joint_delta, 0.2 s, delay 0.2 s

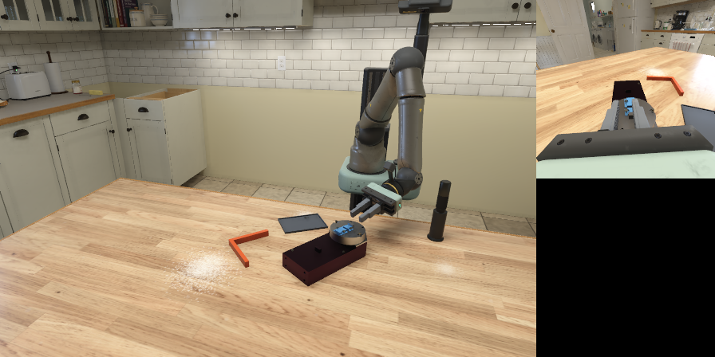R joints -25 36 -4 125 -114 63 -22, 589 26 118, 77 -57 -28, -58 -81 7, 22. Torso joints 431. Base. Camera 1518 95 608, -87 -32 -38, -34 94 -2

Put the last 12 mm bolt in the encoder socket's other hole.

R542445525444807445322500 B500500500
